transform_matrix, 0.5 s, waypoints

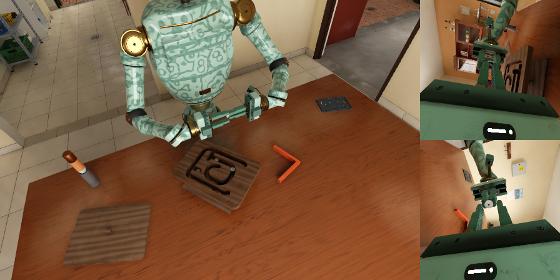R 429 -8 215, 0 100 0, 0 0 100, 30. L 424 16 214, 0 -100 0, -1 0 -100, 8. Base. Camera 1044 -242 840, -64 16 -75, 37 92 -11
right matrix: -1.000 -0.001 0.004 0.429 0.004 0.003 1.000 -0.008 -0.001 1.000 -0.003 0.215; gripper: 0.030
left matrix: -1.000 -0.005 0.002 0.424 -0.002 -0.004 -1.000 0.016 0.005 -1.000 0.004 0.214; gripper: 0.008
base: 0.000 0.000 0.000

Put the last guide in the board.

right matrix: -1.000 0.000 0.003 0.429 0.003 0.003 1.000 -0.008 0.000 1.000 -0.003 0.215; gripper: 0.013
left gripper: 0.006
